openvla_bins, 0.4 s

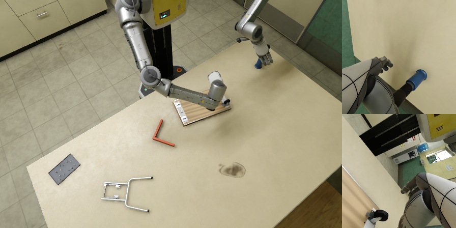R 274 -178 1245, 47 13 87, -32 -90 31, 73, tips 9 -10 133, 16 112 134, 7 47 80, -11 44 72. L 548 -393 1283, 44 -32 84, -45 -89 -11, 104, tips 6 39 115, 25 -143 112, 6 -143 112, -11 -144 108. Base. Camera 1894, -5 -47 -88

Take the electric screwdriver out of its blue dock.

128 128 128 128 128 128 180 128 128 128 128 128 128 128 128 128 128 128 128 129 134 136 136 199 201 255 128 128 128 128 128 128 128 128 128 128 128 128 128 128 128
